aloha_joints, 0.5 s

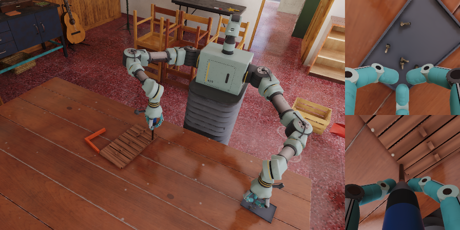R joints 98 44 -103 109 -118 99 19, 468 -221 127, -2 -3 -100, -96 -26 3, 21, tips 0 -19 146, 16 8 146, -18 8 146. L joints 73 47 -80 68 -131 100 53, 574 395 31, 0 0 -100, 46 89 0, 13, tips 0 15 132, 13 -7 132, -13 -8 133. Torso joints 314. Base. Camera 1289 244 997, -71 -30 -64, -45 89 8
[1.277, 0.825, -1.391, 1.195, -2.285, 1.753, 0.917, 0.09, 0.000, 0.015, 0.132, 0.013, -0.007, 0.132, -0.013, -0.008, 0.133, 1.705, 0.769, -1.805, 1.909, -2.057, 1.727, 0.331, 0.15, 0.000, -0.019, 0.146, 0.016, 0.008, 0.146, -0.018, 0.008, 0.146, 0.314, 0.000, 0.000, 0.000]

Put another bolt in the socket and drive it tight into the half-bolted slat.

[1.277, 0.825, -1.391, 1.196, -2.285, 1.753, 0.918, 0.09, 0.000, 0.015, 0.132, 0.013, -0.007, 0.132, -0.012, -0.007, 0.132, 1.639, 0.924, -1.724, 1.921, -1.967, 1.598, 0.240, 0.04, -0.002, -0.001, 0.137, -0.010, -0.004, 0.128, 0.012, -0.007, 0.125, 0.314, 0.000, 0.000, 0.000]
